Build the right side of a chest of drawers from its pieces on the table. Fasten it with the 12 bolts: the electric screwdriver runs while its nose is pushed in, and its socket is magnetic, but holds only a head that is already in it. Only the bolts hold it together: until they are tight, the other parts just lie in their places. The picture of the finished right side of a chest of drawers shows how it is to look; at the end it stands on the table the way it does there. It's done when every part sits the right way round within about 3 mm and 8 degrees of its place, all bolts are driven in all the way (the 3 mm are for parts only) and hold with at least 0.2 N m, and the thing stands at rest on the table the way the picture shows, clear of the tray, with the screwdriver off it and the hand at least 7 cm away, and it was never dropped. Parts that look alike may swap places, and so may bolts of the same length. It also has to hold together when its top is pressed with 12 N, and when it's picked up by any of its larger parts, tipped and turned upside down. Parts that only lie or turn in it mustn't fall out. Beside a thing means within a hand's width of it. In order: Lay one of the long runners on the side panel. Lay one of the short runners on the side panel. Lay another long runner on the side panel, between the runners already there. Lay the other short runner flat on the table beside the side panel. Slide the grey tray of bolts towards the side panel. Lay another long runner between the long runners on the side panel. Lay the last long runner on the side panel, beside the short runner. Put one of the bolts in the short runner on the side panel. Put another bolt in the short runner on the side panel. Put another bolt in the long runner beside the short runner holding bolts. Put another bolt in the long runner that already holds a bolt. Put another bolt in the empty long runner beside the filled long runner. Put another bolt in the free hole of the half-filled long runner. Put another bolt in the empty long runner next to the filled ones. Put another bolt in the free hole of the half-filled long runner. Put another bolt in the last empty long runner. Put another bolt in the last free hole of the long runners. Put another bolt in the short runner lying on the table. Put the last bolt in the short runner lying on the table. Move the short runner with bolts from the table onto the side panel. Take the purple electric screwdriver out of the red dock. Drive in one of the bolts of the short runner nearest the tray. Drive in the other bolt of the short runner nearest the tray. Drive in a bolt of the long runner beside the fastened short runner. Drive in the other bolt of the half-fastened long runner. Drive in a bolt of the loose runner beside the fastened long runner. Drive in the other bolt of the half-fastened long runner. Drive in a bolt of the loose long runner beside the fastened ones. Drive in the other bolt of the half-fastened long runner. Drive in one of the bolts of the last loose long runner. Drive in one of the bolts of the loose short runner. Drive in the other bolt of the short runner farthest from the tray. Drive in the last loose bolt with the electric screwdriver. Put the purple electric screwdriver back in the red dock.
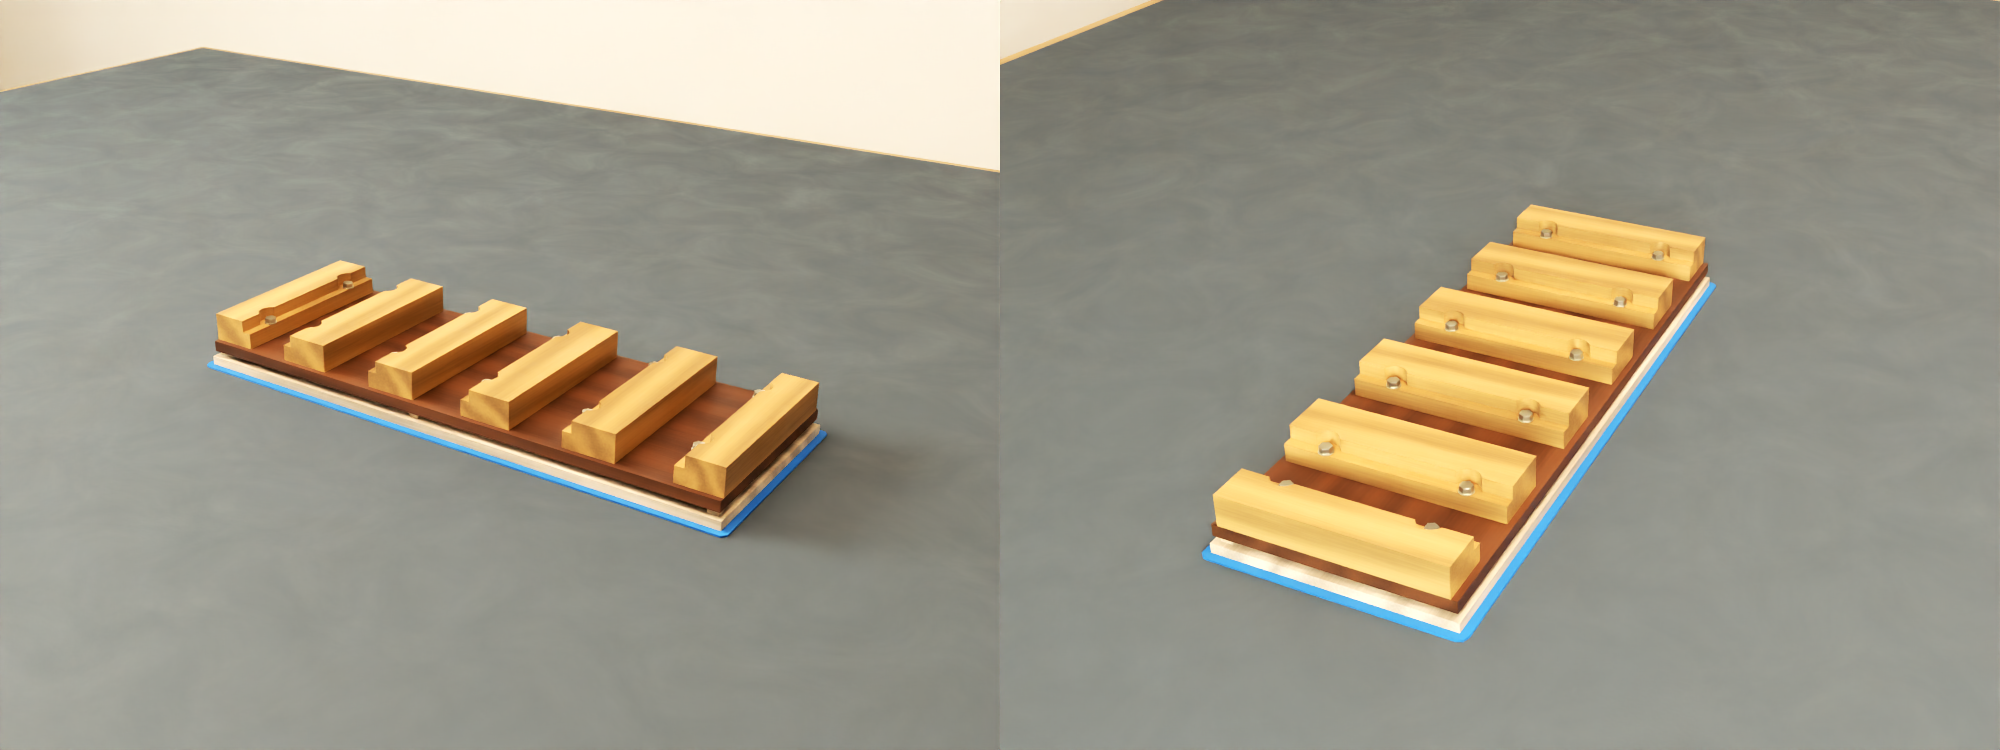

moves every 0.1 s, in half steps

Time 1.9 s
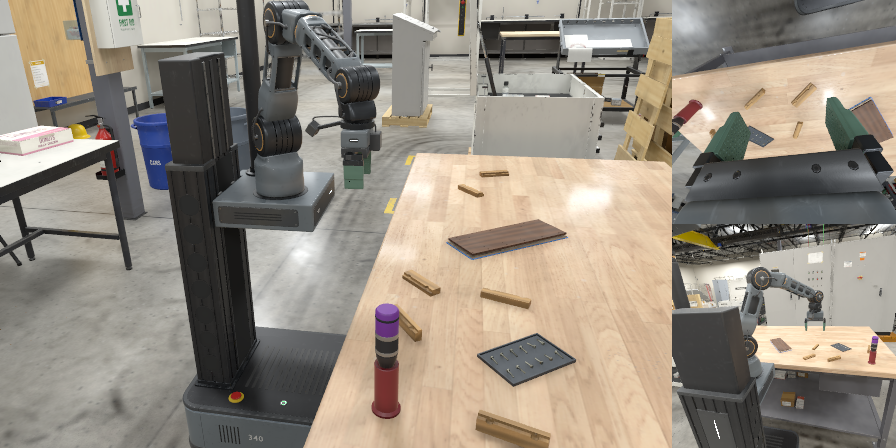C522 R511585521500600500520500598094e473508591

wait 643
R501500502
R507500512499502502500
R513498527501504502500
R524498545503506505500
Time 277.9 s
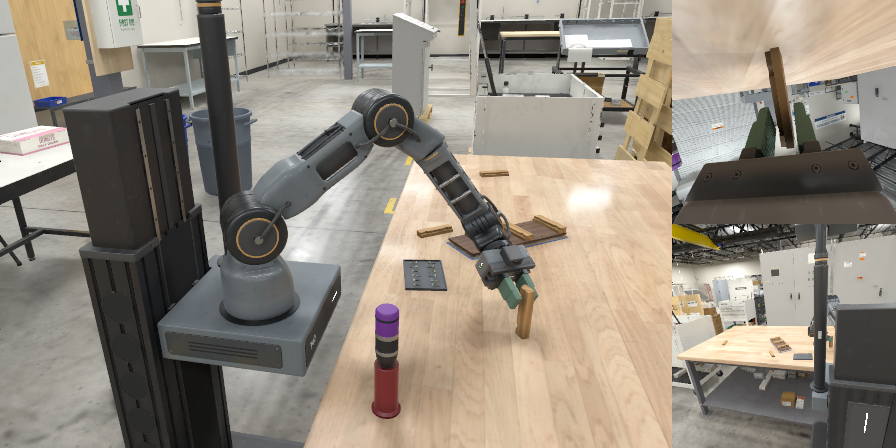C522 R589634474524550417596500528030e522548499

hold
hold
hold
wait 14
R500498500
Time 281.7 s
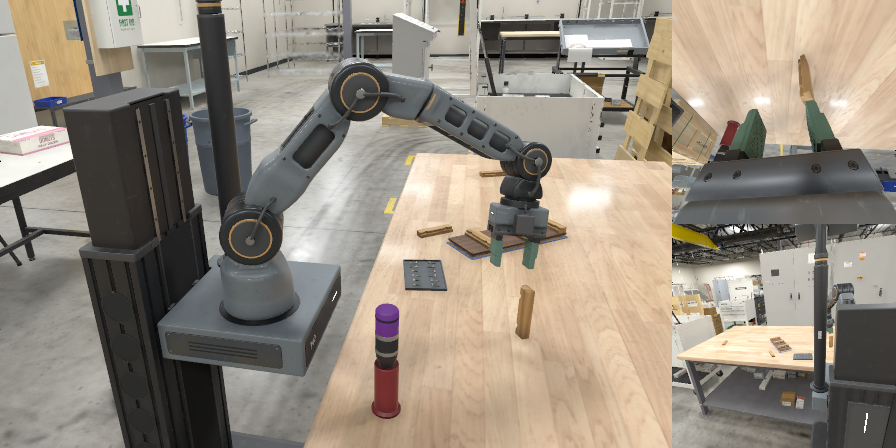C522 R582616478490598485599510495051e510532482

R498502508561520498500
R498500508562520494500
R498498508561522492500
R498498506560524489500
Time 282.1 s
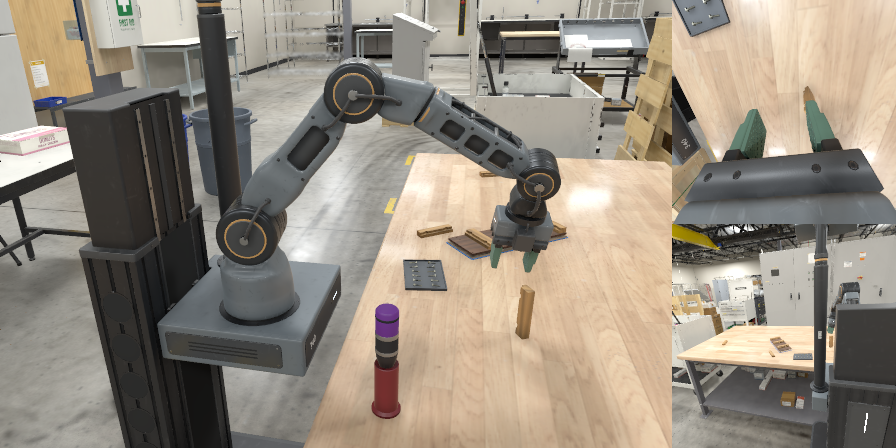C522 R582616480495595529598510485051e509531474

R501498504559526487500
R503496503557530484500
R503494503554534481500
R502494501550536480500
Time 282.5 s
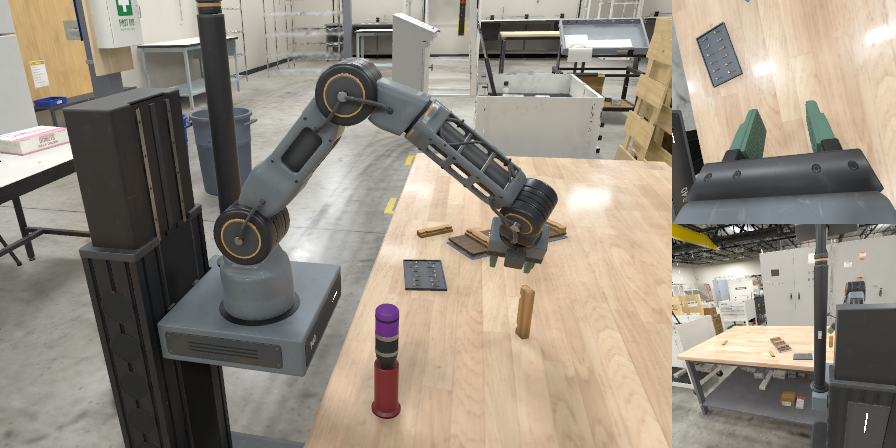C522 R582615480515576564594508468051e506530467

R504494499546540479500
R505494497542544477500
R506494495536548478500
R506494494532552476500
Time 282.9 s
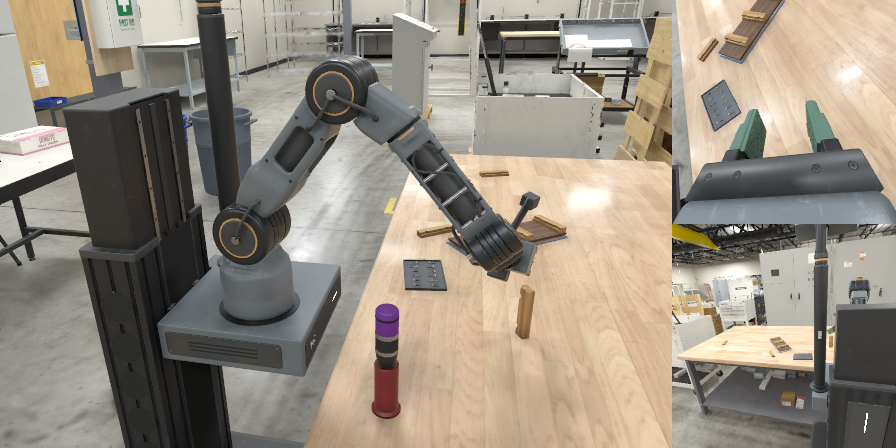C522 R583614480547549573582507443051e503529464

R505494491524554476500
R504496487517556478500
R505498485510558482500
R503506484503556484500
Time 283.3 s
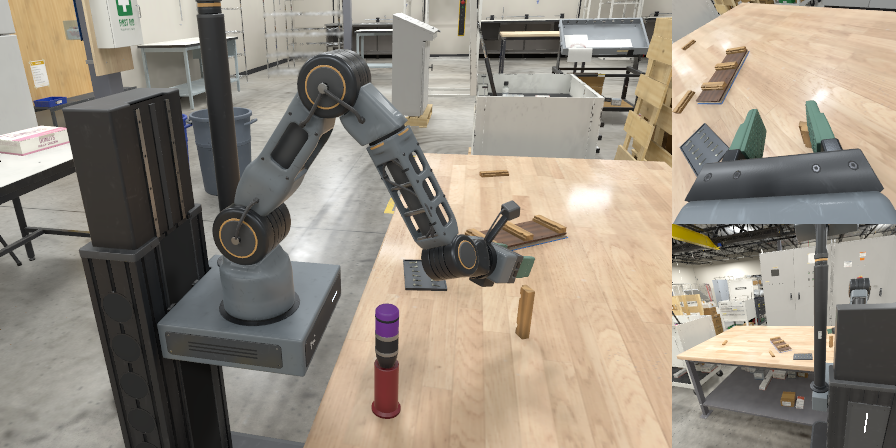C522 R584613478576532557558506419051e500527466

R497522482498546487500
R493540481497534491500
R491560481497522495500
R492570485499512498500
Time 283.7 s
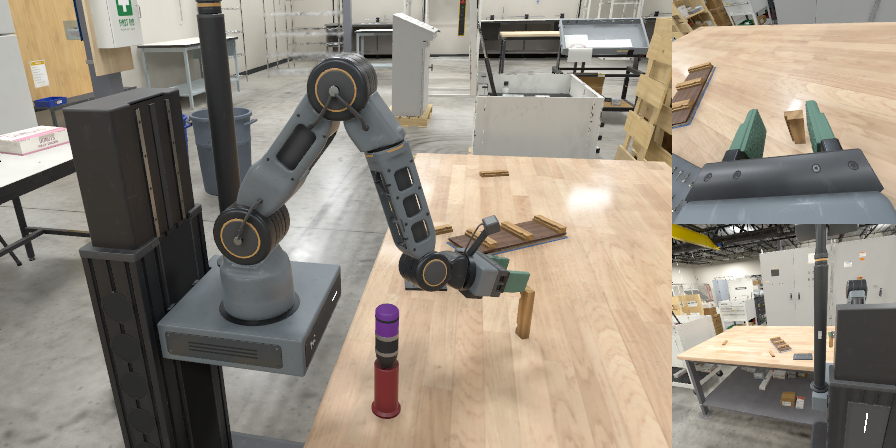C522 R583621474592525530531500405051e505530467

R496568486500506500500
R499554491
R501536496
R502520499
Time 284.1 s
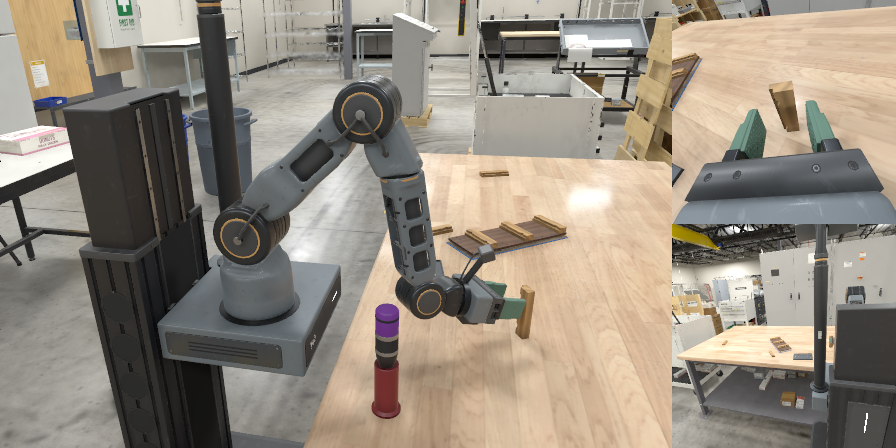C522 R582632472593525527528500404051e514538464

hold
R500502500
hold
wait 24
R504502501
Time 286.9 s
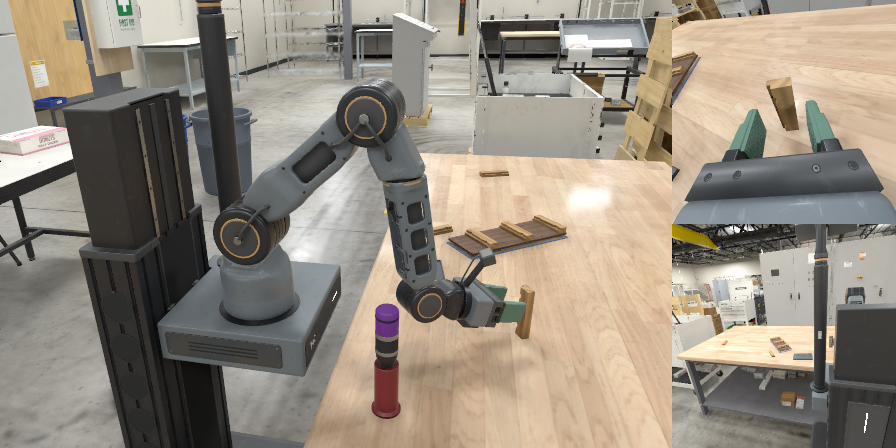C522 R583633472593525527528500404051e515539464

R510506501
R518508503
R523508507
R522510509
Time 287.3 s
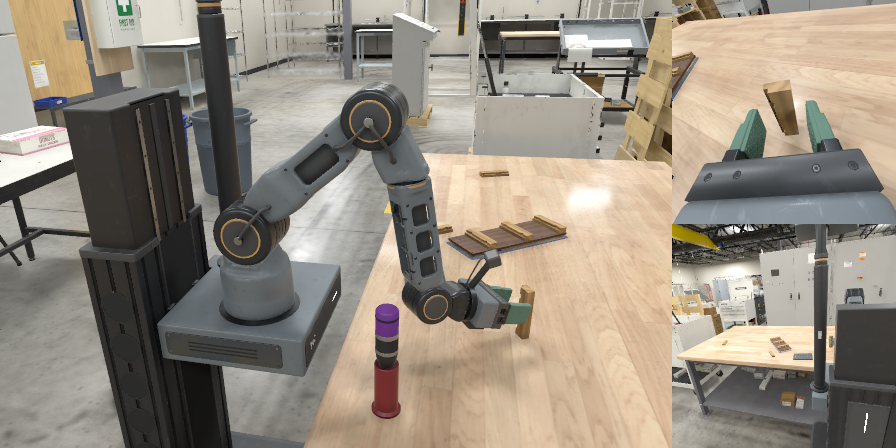C522 R586635472593525527528500404051e517540465

R521508506498502499500
R515506505
R510504503
hold
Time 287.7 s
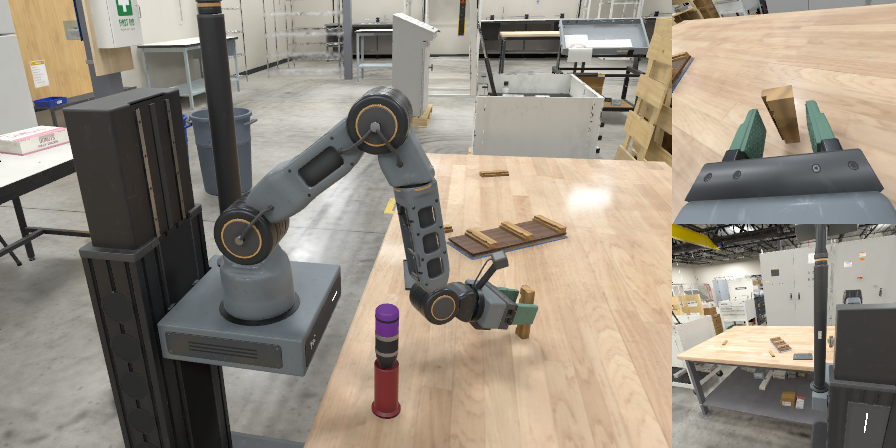C522 R589636474593525526527500404051e519542466

hold
R500500500500500500460
R500500500500500500460
R500500500500500500460
hold
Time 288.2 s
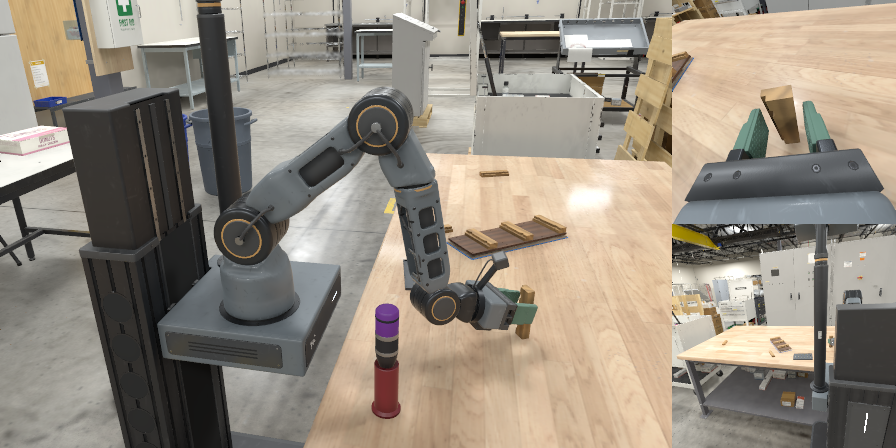C522 R589636473593525526527500404040e519542466

R500498500500500500460
R500498500500500500464
hold
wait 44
R501496498
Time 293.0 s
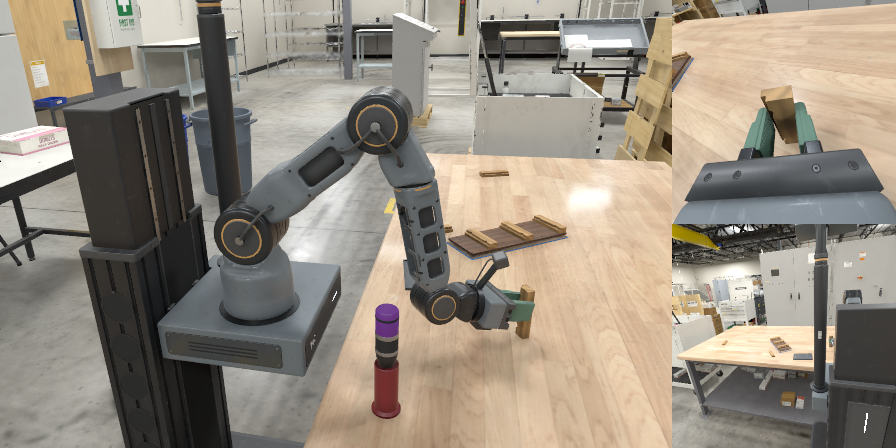C522 R589636474593525526527500404028e519542466

R501490498
R499486498
R496484499498498501500
R493476496493492504500
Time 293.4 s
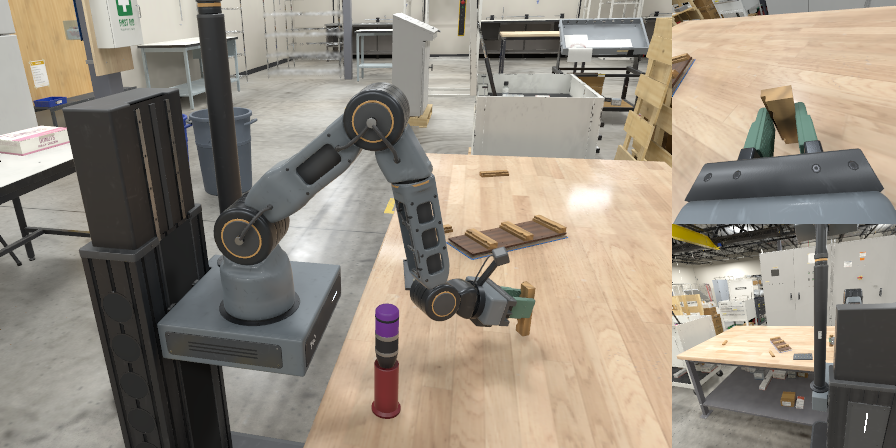C522 R589634473593526527528499404028e517540466

R486466490485486508500
R476460482475478513500
R466456475466470517500
R457454468459464519500
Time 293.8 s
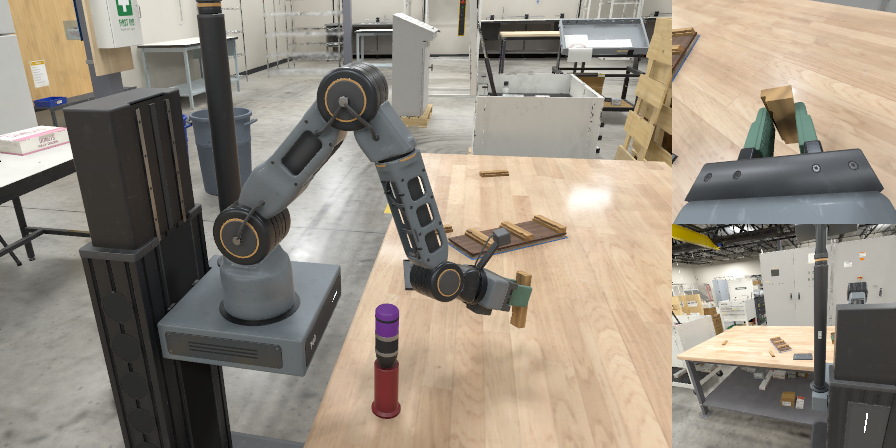C522 R586627471587536533540489409028e506531465

R456456466454462519500
R456456466454464521500
R456458466456464522500
R459460464456464522500
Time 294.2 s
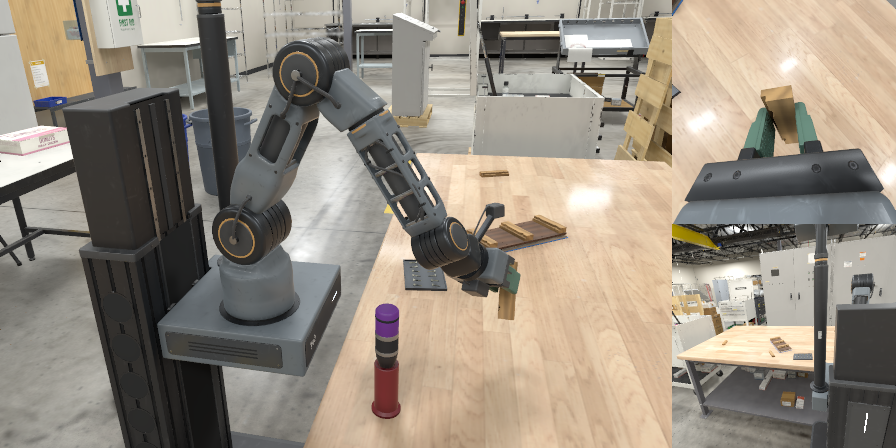C522 R575617463568562539567469432028e490522466

R461460465456464520500
R459458464456464522500
R455456461456464522500
R453454456453462523500
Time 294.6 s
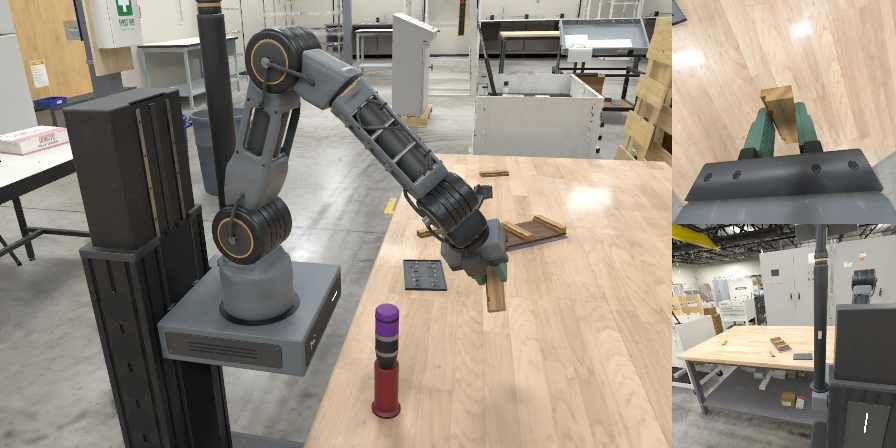C522 R566608455548582530586463464028e480518470

R451452456453460523500
R450452458453460525500
R450450458453462525500
R453448456451462525500
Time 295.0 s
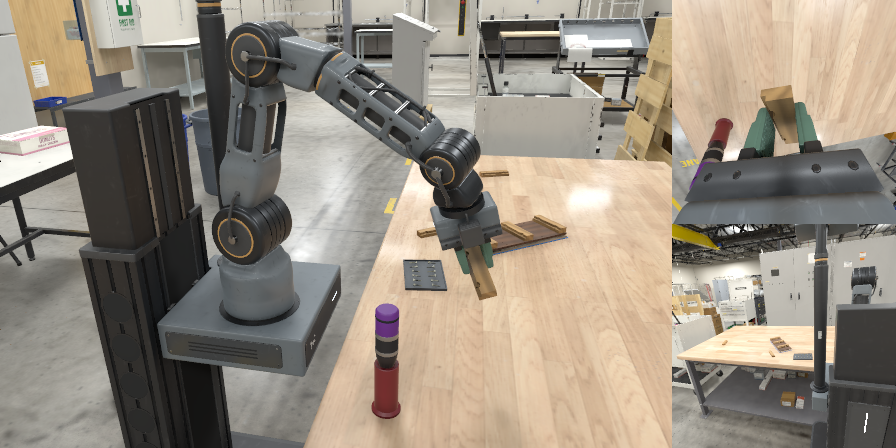C522 R556598446527596510596472501028e472516474

R455448457453460523500
R460452460456462522500
R465460464461468519500
R473472473470478516500
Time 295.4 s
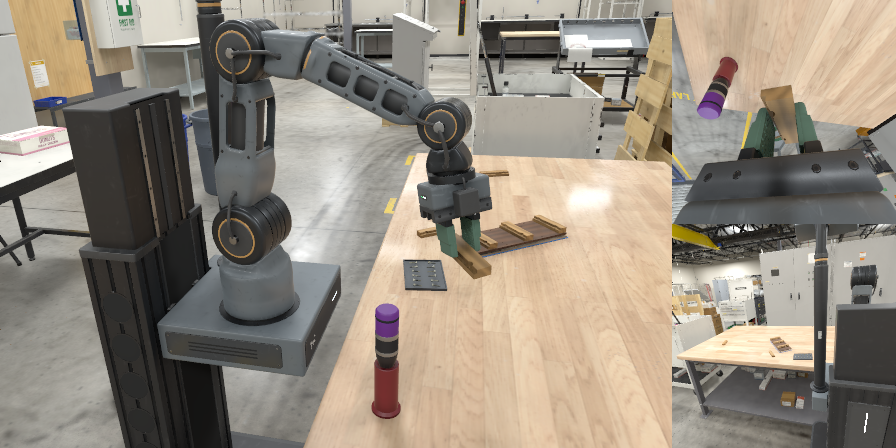C522 R547588438514598485595492532028e466515477

R482480484482484511500
R492490493490492505500
R497496497
R500500500499500502500
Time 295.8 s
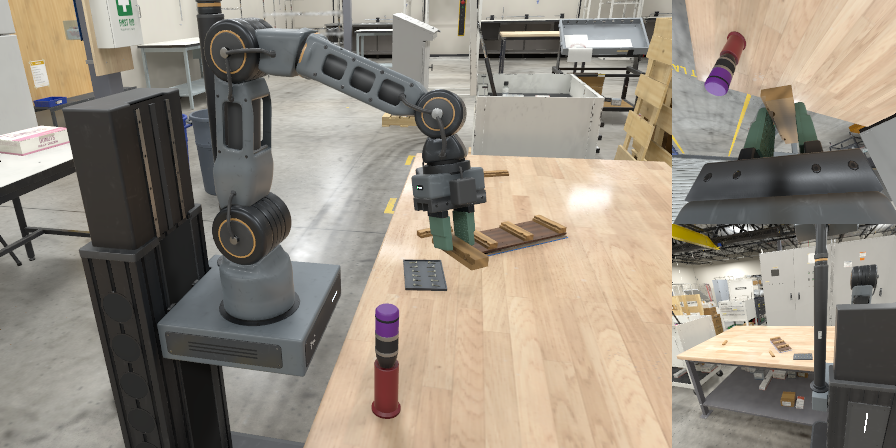C522 R545585435511597476592499538028e464515478

R500500500
hold
hold
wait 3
B500500501
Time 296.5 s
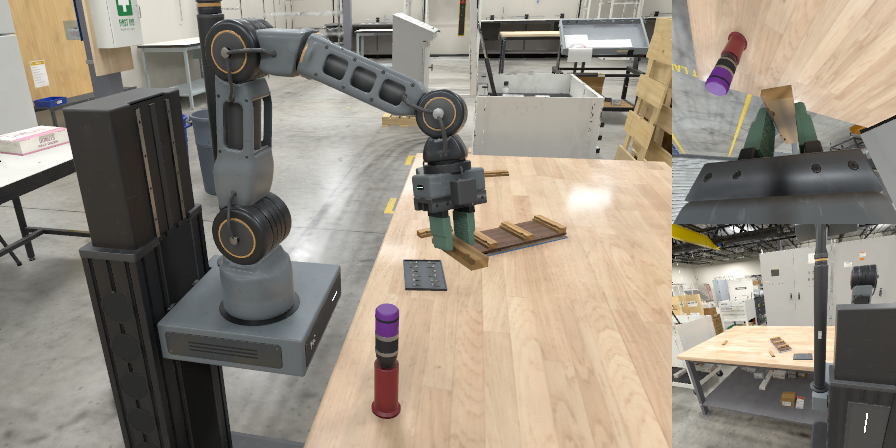C522 R545585435510597477592500538028e464515478

R501500502 B498500505
R504500507500498500500 B495500511
R505500516500494500500 B492500519
R508498521500494500500 B490500526
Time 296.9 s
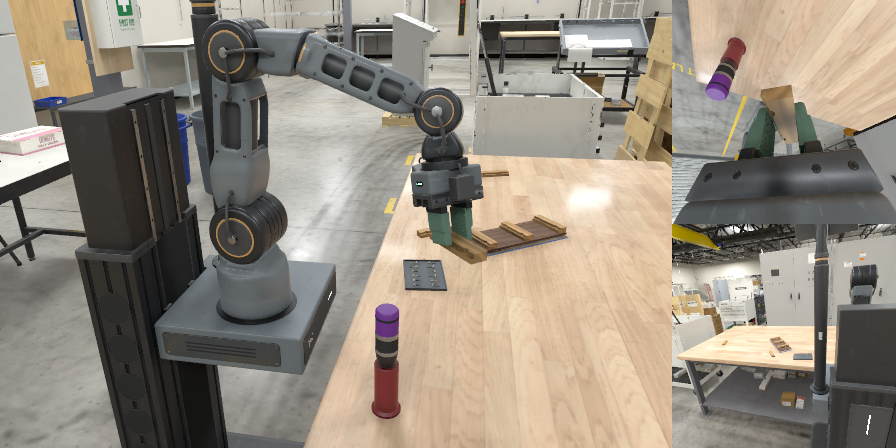C522 R545585442511597477590500544028e463515479

R509500524500494500500 B487500532
R508500523500494500500 B484499538
R506500523501494498500 B482499544
R506498523501494498500 B480499550
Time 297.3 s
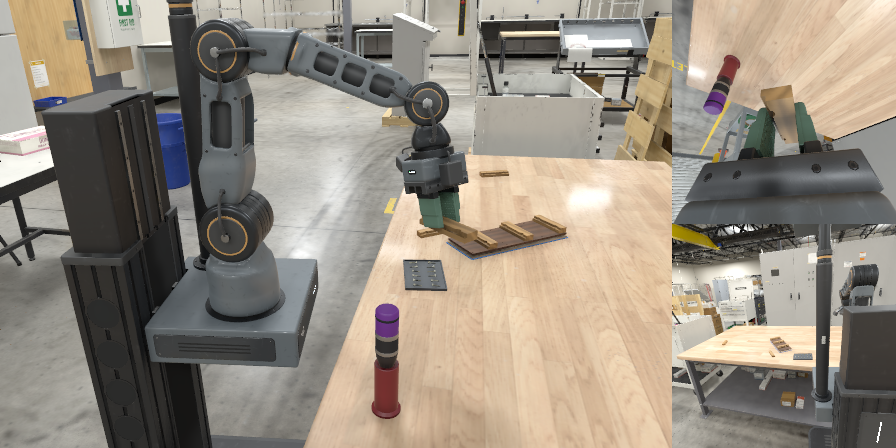C522 R544585457514597479583500556028e457515482

R506500521500494500500 B477499555
R502500520500494500500 B475499561
R500500519500494500500 B473498565
R502500520 B471498571
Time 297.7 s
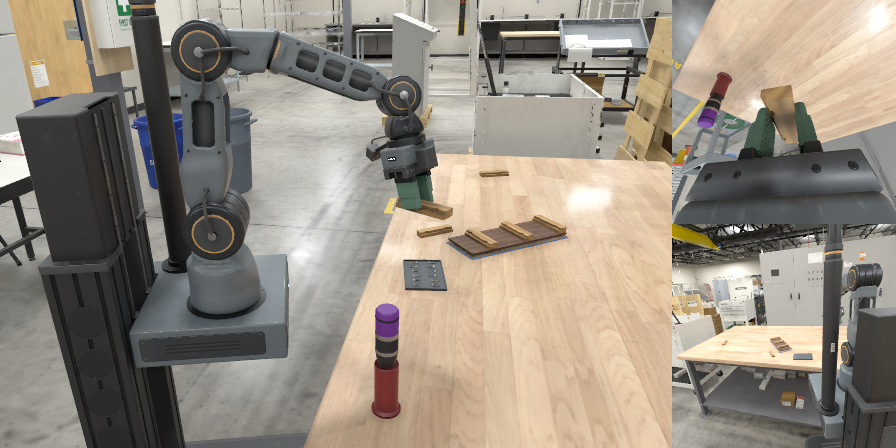C522 R536585484519597483566500575028e446515486

R500498521500496500500 B470498574
R499500516500496500500 B469498576
R498500512502496501500 B467497581
R496500511502496501500 B465497584
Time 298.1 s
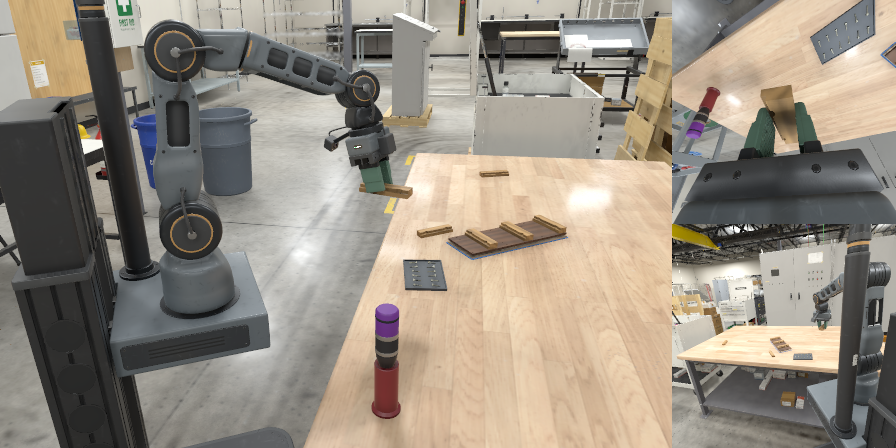C522 R519585510522597489545500589028e433515488

R496498511500496500500 B465497585
R498500508 B465497585
R498500506 B464497588
R496500505500498500500 B463497588
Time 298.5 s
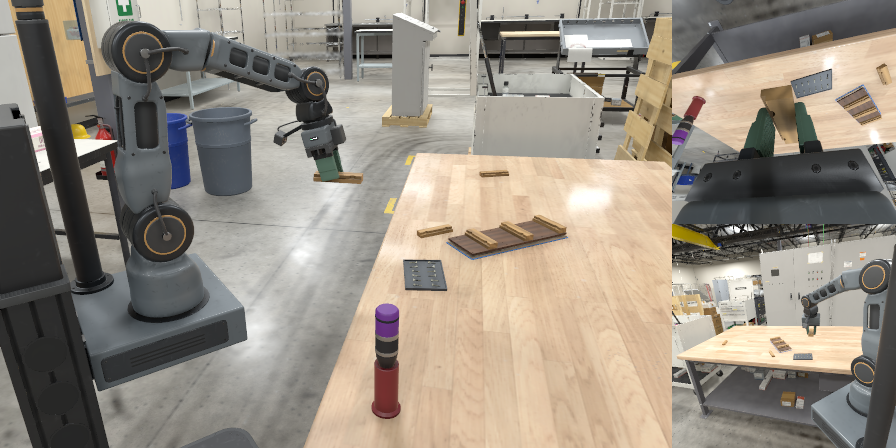C522 R494585530525597495520500598028e417515486

B464497588
B465497588
B465497586
R503500497 B465497584
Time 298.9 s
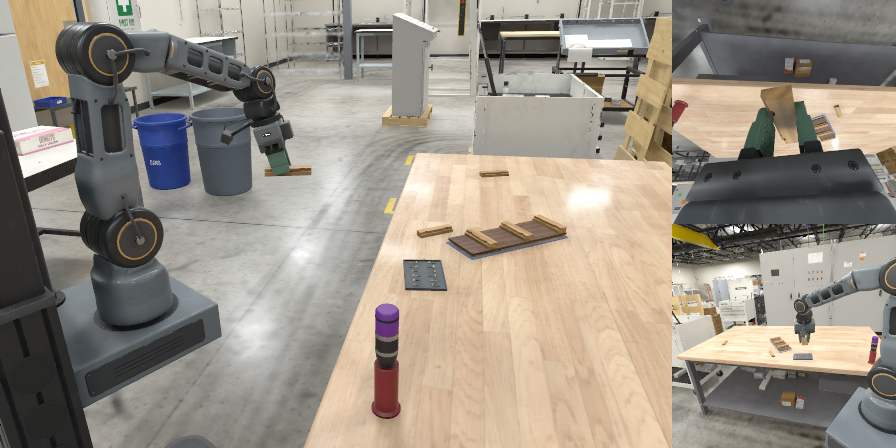C522 R469585542525597501497500600028e402515480

R504500495500502500500 B466497582
R508500494 B468497578
R511500493500504500500 B470497575
R511498493 B471497571
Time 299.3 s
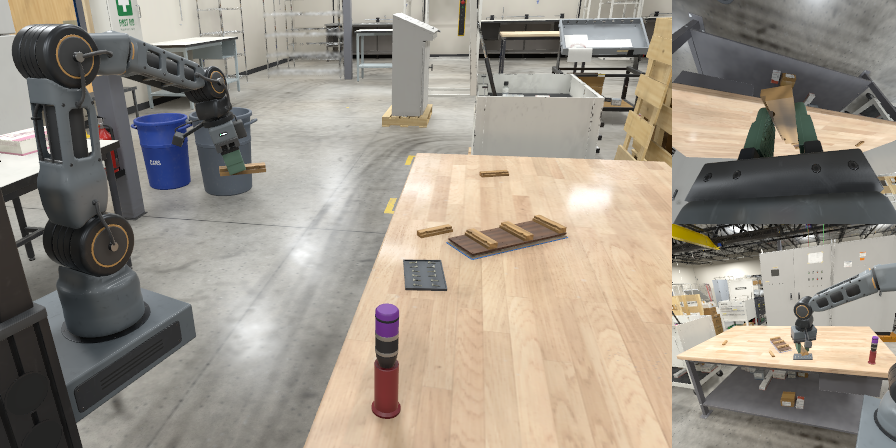C522 R443585546524597506476500597028e391515472

R512500493500504500500 B472497566
R516500490500504500500 B474498560
R517500491500504500500 B477498555
R517500491500504500500 B479498552
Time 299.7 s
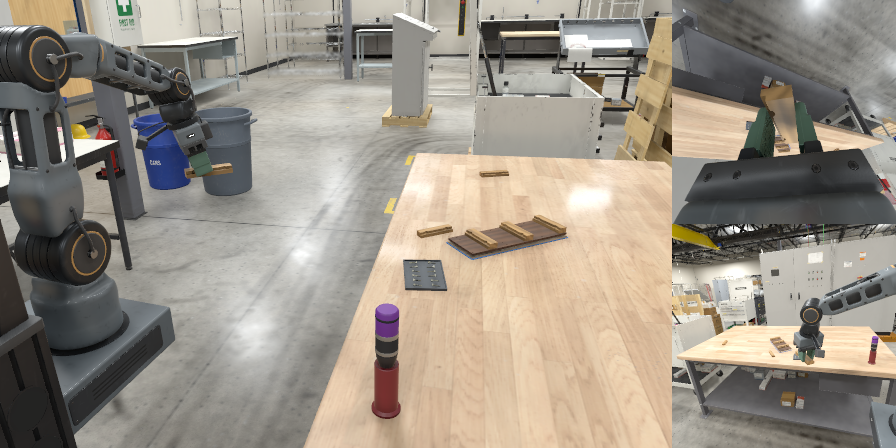C522 R422585544523597510459500591028e383515463

R517500493500504500500 B481498547
R517500493500506500500 B484498539
R521500494500506500500 B486498533
R523500492500506500500 B489499528
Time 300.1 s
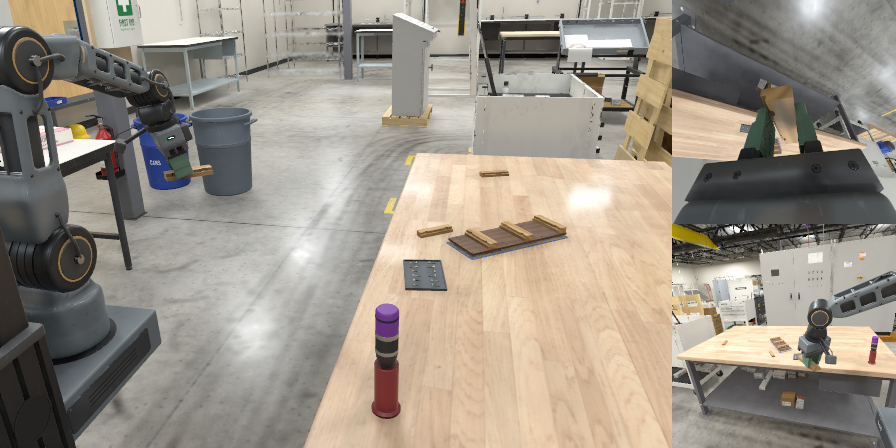C522 R412585541522597512452500588028e379515457

R521500492500506500500 B492499521
R523500492500506500500 B495499515
R521500492500506500500 B497499509
R521500492500506500500
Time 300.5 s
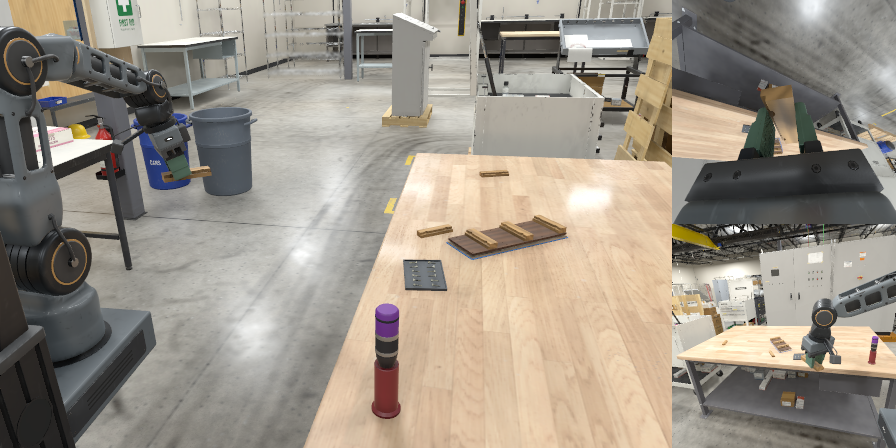C522 R413585538522597512453500589028e378515454

R518500495
R513500498500504500500
hold
R502500499
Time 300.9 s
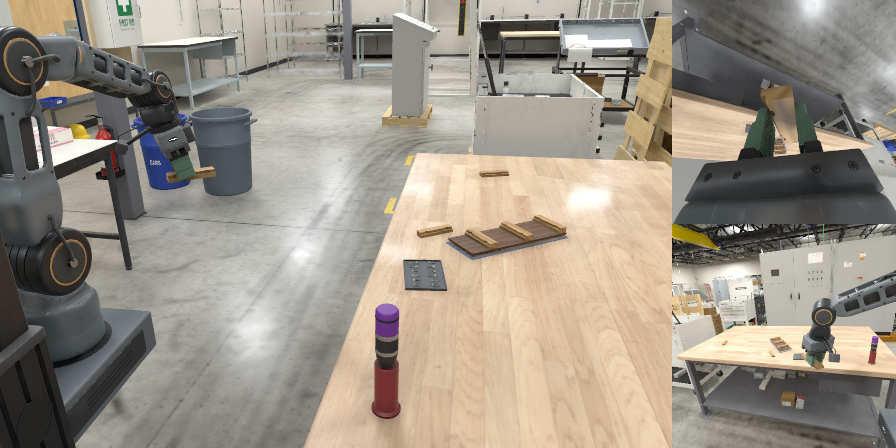C522 R415585538522597512456500590028e378515455

R502500499
hold
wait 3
B500500500
hold
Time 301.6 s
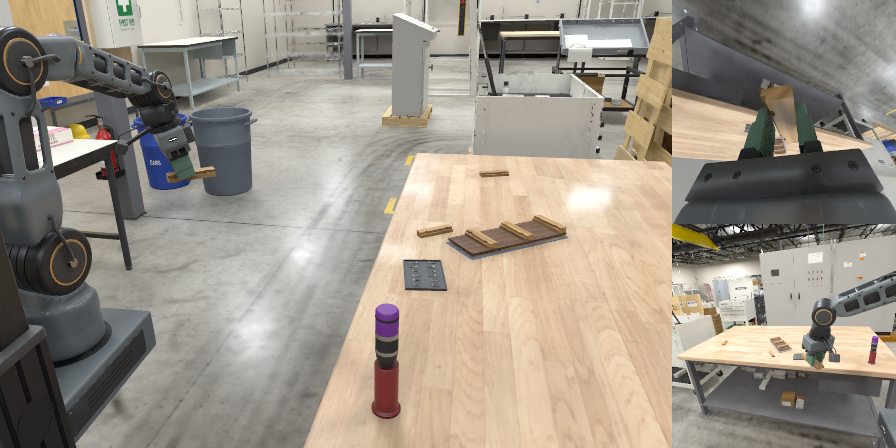C522 R415585538522597512455500589028e378515455

B504500500
B511500500
B519500501
R497502503 B526500505
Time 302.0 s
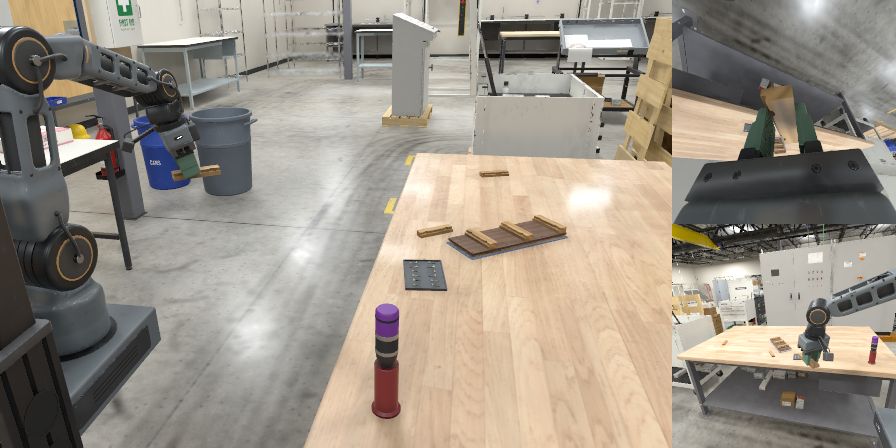C522 R418585542522597511457499590028e379515459

R495500503500498500500 B532501507
R493500504 B539501509
R494500505500498500500 B545501508
B551501506
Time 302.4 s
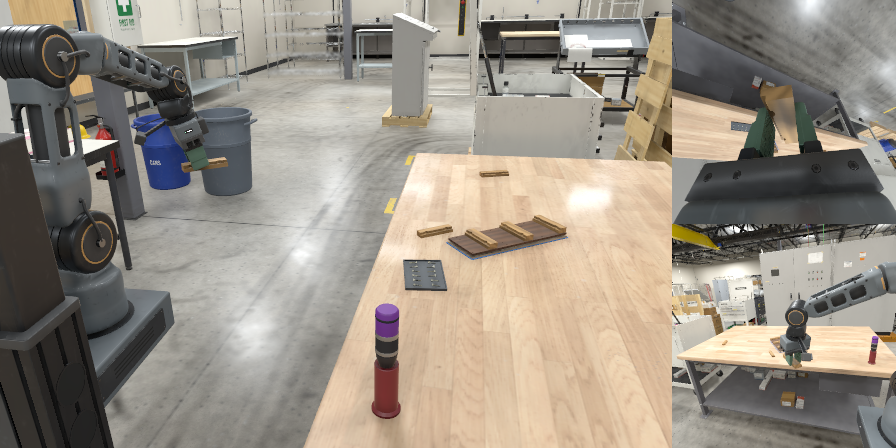C522 R419585560522597512455499589028e382515474

R502500501 B556501505
B560502505
R501500498500502500500 B565502504
B569502503
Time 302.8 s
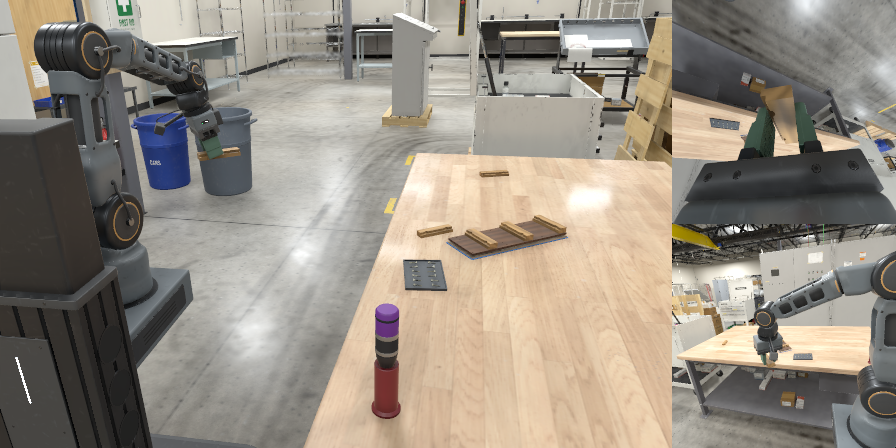C522 R423585585522597512455499589028e386515498

R504500499 B572501500
R506500500 B574501499
R505500497500502500500 B575501499
B576501499
